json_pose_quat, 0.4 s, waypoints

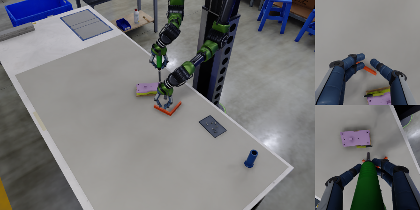R 481 82 1025, 0 1 -100, -86 51 1, 21, tips 0 -20 145, 12 19 146, -12 19 146. L 593 263 898, 17 5 -98, 72 -69 9, 12, tips 0 15 145, 12 -14 146, -12 -14 146. Base. Camera 1248 1065 1995, -42 -55 -73, -79 61 0
{"right": {"position": [0.481, 0.082, 1.025], "rotation": [0.001, -0.495, 0.869, 0.004], "gripper": 0.021, "thumb": [0.000, -0.020, 0.145], "index": [0.012, 0.019, 0.146], "middle": [-0.012, 0.019, 0.146]}, "left": {"position": [0.593, 0.263, 0.898], "rotation": [0.011, 0.916, 0.392, 0.086], "gripper": 0.012, "thumb": [0.000, 0.015, 0.145], "index": [0.012, -0.014, 0.146], "middle": [-0.012, -0.014, 0.146]}, "base": [0.000, 0.000, 0.000]}

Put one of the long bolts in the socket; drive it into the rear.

{"right": {"position": [0.481, 0.084, 1.026], "rotation": [0.000, -0.495, 0.869, 0.003], "gripper": 0.007, "thumb": [0.000, -0.005, 0.140], "index": [0.012, 0.009, 0.143], "middle": [-0.012, 0.008, 0.143]}, "left": {"position": [0.593, 0.264, 0.898], "rotation": [0.012, 0.916, 0.392, 0.086], "thumb": [0.000, 0.015, 0.146], "index": [0.012, -0.014, 0.147]}, "base": [0.001, -0.010, 0.000]}
